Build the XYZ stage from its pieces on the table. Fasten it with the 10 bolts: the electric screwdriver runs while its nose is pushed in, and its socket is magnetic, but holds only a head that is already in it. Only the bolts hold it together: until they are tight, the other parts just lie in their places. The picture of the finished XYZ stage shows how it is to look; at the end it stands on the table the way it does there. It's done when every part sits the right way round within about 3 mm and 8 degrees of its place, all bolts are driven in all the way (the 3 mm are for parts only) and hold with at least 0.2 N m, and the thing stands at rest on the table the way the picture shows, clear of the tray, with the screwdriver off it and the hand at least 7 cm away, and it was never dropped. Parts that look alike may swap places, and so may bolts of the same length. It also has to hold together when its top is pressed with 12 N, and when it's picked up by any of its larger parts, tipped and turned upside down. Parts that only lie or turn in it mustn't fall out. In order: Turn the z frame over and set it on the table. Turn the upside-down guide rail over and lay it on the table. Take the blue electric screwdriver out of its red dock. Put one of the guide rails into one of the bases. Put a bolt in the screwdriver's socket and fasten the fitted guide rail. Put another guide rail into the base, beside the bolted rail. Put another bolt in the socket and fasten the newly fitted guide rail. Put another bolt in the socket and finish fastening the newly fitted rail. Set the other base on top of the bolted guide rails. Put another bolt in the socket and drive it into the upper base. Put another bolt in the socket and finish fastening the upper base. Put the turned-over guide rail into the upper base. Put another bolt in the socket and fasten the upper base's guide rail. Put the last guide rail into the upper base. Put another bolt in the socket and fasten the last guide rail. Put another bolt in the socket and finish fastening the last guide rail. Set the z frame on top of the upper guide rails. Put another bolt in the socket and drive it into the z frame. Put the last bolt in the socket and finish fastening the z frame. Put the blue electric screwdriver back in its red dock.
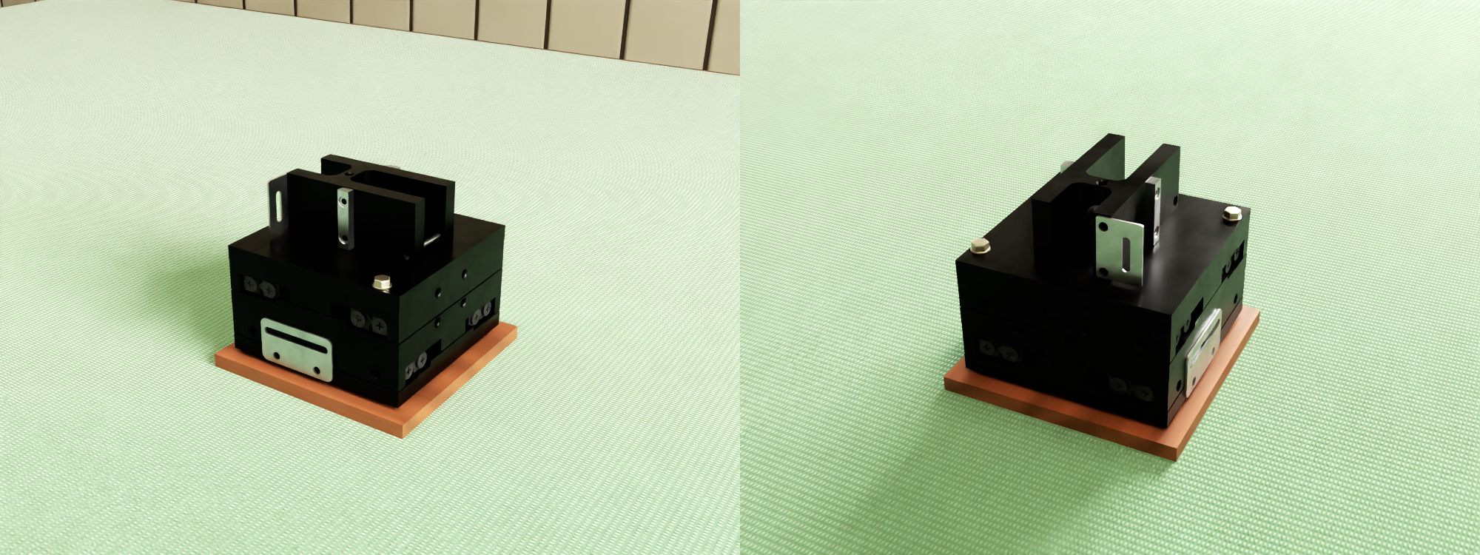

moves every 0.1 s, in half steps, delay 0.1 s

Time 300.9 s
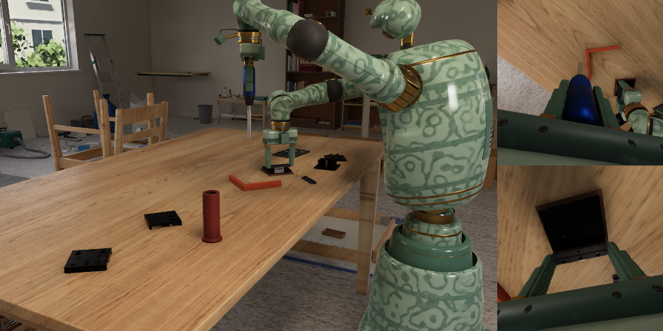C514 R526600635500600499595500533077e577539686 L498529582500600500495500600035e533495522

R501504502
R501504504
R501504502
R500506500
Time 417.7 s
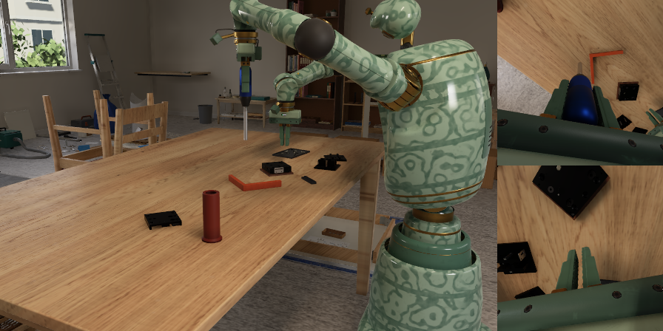C514 R533587669500600499406500535008e587514710 L496529576499600499495501600034e537494520

R536500597502574499500
R538502597502574499500
R541502598500576500500
R541500598500576500500
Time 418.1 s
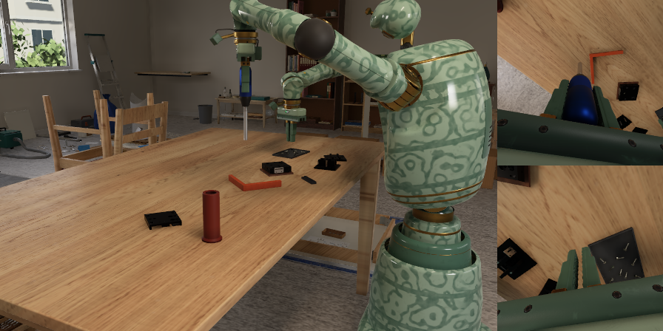C514 R541587689500600500439500579008e599514724 L496529576499600499495501600034e537494520

R539500592499572498500
R535506581501564497500
R526516563502550499500
R518522545502534499500
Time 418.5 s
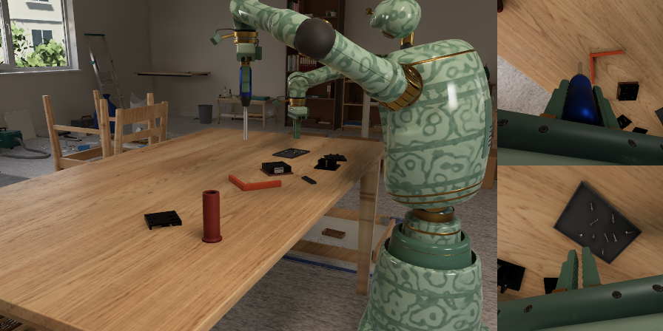C514 R548588708501600500483500599008e612516734 L496529577499600499495501600034e537494520

R510524528500520500500
R505520513500510500500
R501514504
hold
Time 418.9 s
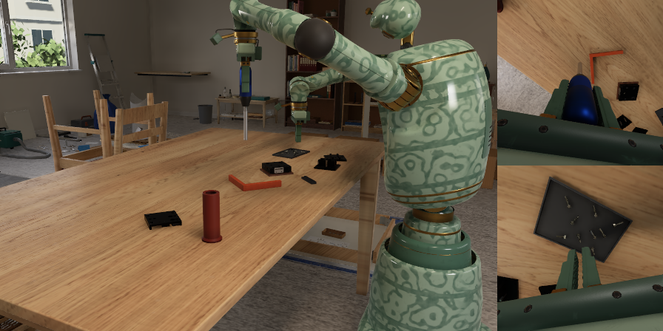C514 R550593713501600500497500600008e616519736 L496529577499600499495501600034e537494520

hold
R502498499
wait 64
R502502499
R500506500500498500500
R500514500
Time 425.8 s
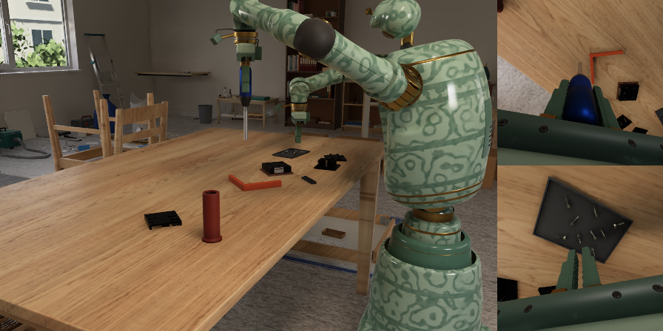C514 R550594713501600500497500600008e615520736 L496529577499600499495501600034e537494520

R500520500500496500500
R500526500
R500528500
R500530500501498502500
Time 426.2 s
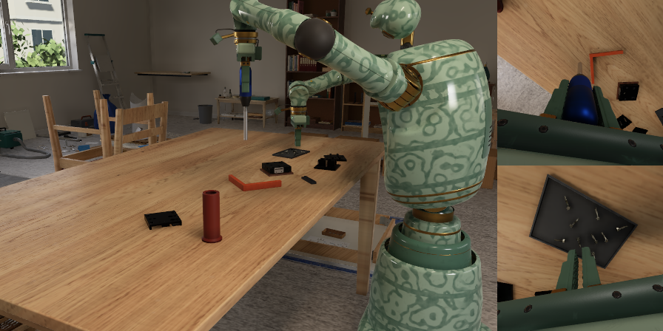C514 R549598713501600500495500600008e614522736 L496529577499600499495501600034e537494520

R502528499
R502524499
R502518499
R499510498
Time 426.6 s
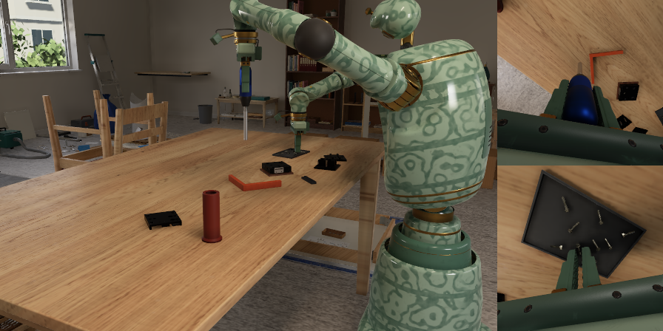C514 R549604713500600500494500600008e614525735 L496529577499600499495501600034e537494520

R500504500
hold
hold
R500500500500500500497
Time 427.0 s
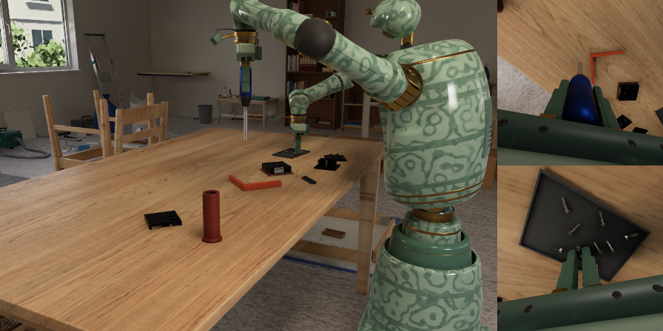C514 R549606713500600500494500600008e614526735 L496529576499600499495501600034e537494520

hold
R502500499500500500497
hold
hold
R503500501500500500505
